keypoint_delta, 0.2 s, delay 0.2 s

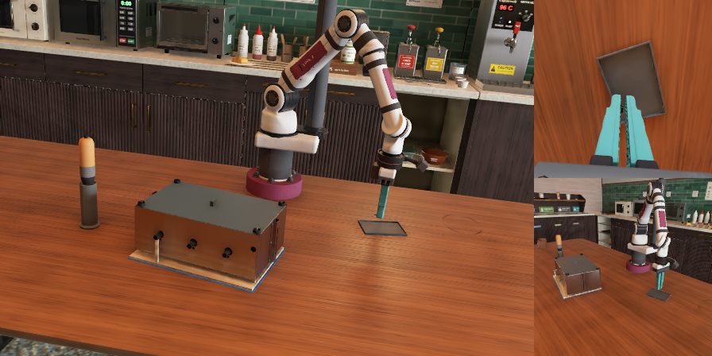R 348 553 1292, 0 100 7, -31 6 -95, 6. Camera 1355, 3 35 94, 100 -8 0

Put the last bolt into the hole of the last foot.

R452487489433491505455493515
